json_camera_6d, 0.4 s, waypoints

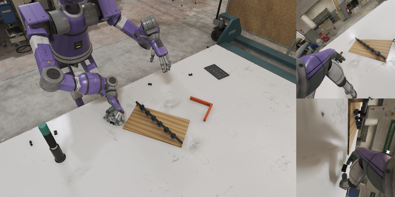R -192 132 1056, -41 89 -18, 88 34 -33, 19, tips 17 23 106, 17 71 108, 6 44 74, -10 41 66. L 54 -183 1128, 0 72 69, -61 -55 57, 96, tips 15 12 123, 21 -106 124, 4 -106 125, -13 -107 122. Base. Camera 1596, 1 -72 -69
{"right": {"position": [-0.192, 0.132, 1.056], "rotation": [0.238, 0.294, 0.926, 0.880, 0.338, -0.334], "gripper": 0.019, "thumb": [0.017, 0.023, 0.106], "index": [0.017, 0.071, 0.108], "middle": [0.006, 0.044, 0.074], "ring": [-0.010, 0.041, 0.066]}, "left": {"position": [0.054, -0.183, 1.128], "rotation": [-0.795, 0.418, -0.439, -0.606, -0.552, 0.572], "gripper": 0.096, "thumb": [0.015, 0.012, 0.123], "index": [0.021, -0.106, 0.124], "middle": [0.004, -0.106, 0.125], "ring": [-0.013, -0.107, 0.122]}, "base": [0.000, 0.000, 0.000]}

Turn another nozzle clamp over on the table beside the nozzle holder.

{"right": {"position": [-0.192, 0.134, 1.058], "rotation": [0.239, 0.294, 0.926, 0.880, 0.337, -0.334], "gripper": 0.019, "thumb": [0.017, 0.024, 0.106], "index": [0.017, 0.071, 0.108], "middle": [0.006, 0.044, 0.074], "ring": [-0.010, 0.041, 0.066]}, "left": {"position": [0.054, -0.183, 1.128], "rotation": [-0.795, 0.418, -0.439, -0.606, -0.552, 0.572], "gripper": 0.096, "thumb": [0.015, 0.012, 0.123], "index": [0.021, -0.106, 0.124], "middle": [0.004, -0.106, 0.125], "ring": [-0.013, -0.107, 0.122]}, "base": [0.000, 0.000, 0.000]}
